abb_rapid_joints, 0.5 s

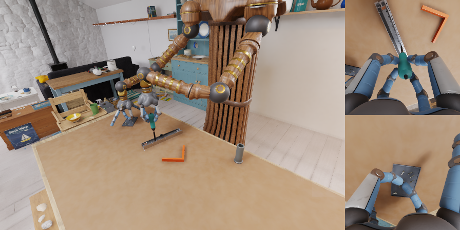R joints 76 48 -91 90 48 -89 103, 613 -486 54, 0 0 -100, 2 -100 0, 4, tips 0 -12 163, 146 0 158, 0 12 163, -146 0 157. L joints 5 50 -65 87 47 -107 -13, 635 -119 207, 0 1 -100, -19 98 1, 35, tips 0 30 178, 25 0 176, 0 -24 176, -29 -2 178. Torso joints 453. Base. Camera 1161 658 737, -59 -65 -49, -71 70 -7
T_ROB_R: MoveAbsJ [76.0,48.2,-90.6,89.6,48.1,-89.0,102.9], vmax, fine, tool0;
T_ROB_R: g_MoveTo 3.6;
T_ROB_R: Set_thumb [0.0,-11.7,162.6];
T_ROB_R: Set_index [145.7,0.1,157.6];
T_ROB_R: Set_middle [0.0,11.5,163.2];
T_ROB_R: Set_ring [-146.5,0.0,156.9];
T_ROB_L: MoveAbsJ [5.2,50.5,-65.1,86.9,46.5,-107.5,-13.3], vmax, fine, tool0;
T_ROB_L: g_MoveTo 35.0;
T_ROB_L: Set_thumb [0.0,30.4,177.6];
T_ROB_L: Set_index [24.5,0.0,175.7];
T_ROB_L: Set_middle [-0.3,-24.2,175.5];
T_ROB_L: Set_ring [-28.6,-1.8,177.5];
Set_torso [453.4];
Set_base [0.0,0.0,0.0];

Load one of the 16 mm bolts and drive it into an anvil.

T_ROB_R: MoveAbsJ [75.9,48.2,-90.5,89.5,48.1,-89.0,102.8], vmax, fine, tool0;
T_ROB_R: Set_middle [0.0,11.1,163.0];
T_ROB_L: MoveAbsJ [6.4,52.2,-67.7,87.8,49.5,-106.1,-11.4], vmax, fine, tool0;
T_ROB_L: g_MoveTo 43.5;
T_ROB_L: Set_thumb [0.0,32.6,178.5];
T_ROB_L: Set_index [32.9,0.0,178.4];
T_ROB_L: Set_middle [-0.3,-33.0,178.1];
T_ROB_L: Set_ring [-32.5,0.5,178.8];
Set_base [0.1,0.0,0.0];
